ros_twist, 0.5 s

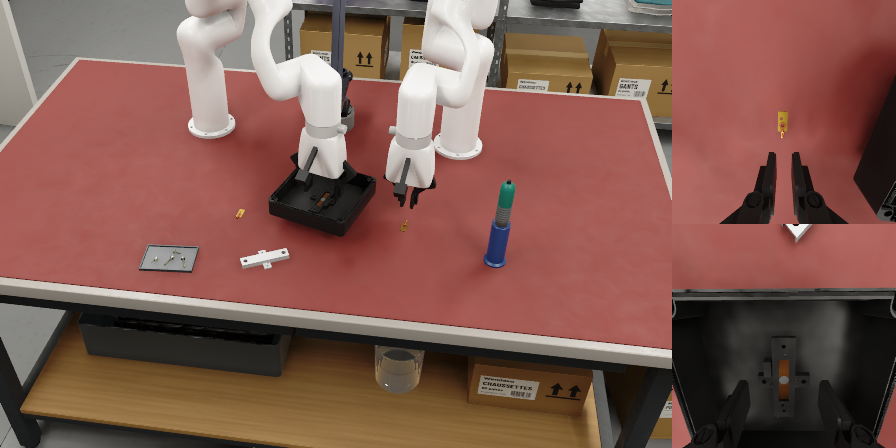R 384 27 840, 2 -1 -100, -30 -95 0, 68. L 377 221 829, 0 0 -100, -17 -99 0, 15. Camera 1718 254 1869, -76 -11 -64, -15 99 0

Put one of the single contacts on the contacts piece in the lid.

right_twist: {linear: {x: 0.000, y: -0.001, z: 0.051}, angular: {x: 0.00, y: 0.00, z: 0.00}}
right_gripper: {position: 0.068}
left_twist: {linear: {x: 0.000, y: 0.000, z: 0.000}, angular: {x: 0.00, y: 0.00, z: 0.00}}
left_gripper: {position: 0.015}
